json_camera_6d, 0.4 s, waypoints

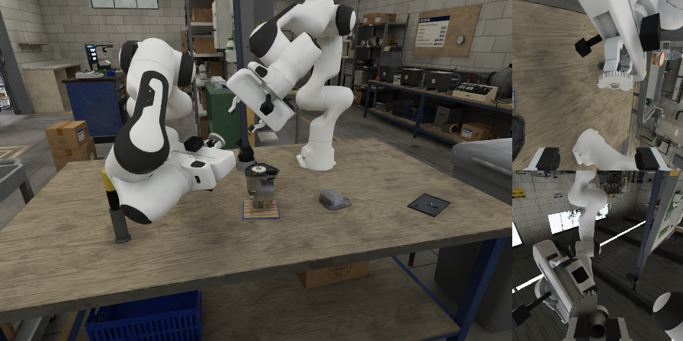R -118 -70 787, 48 -58 66, -86 -17 48, 13. L -37 -147 824, -68 72 15, -70 -58 -41, 63. Camera 1325, -1 -92 -40
{"right": {"position": [-0.118, -0.070, 0.787], "rotation": [0.170, 0.796, 0.581, -0.861, -0.167, 0.481], "gripper": 0.013}, "left": {"position": [-0.037, -0.147, 0.824], "rotation": [0.211, 0.384, -0.899, -0.699, -0.583, -0.413], "gripper": 0.063}}

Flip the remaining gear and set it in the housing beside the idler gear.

{"right": {"position": [-0.085, -0.085, 0.816], "rotation": [0.131, 0.715, 0.687, -0.874, -0.244, 0.420], "gripper": 0.000}, "left": {"position": [-0.046, -0.136, 0.827], "rotation": [0.216, 0.390, -0.895, -0.693, -0.584, -0.422], "gripper": 0.063}}
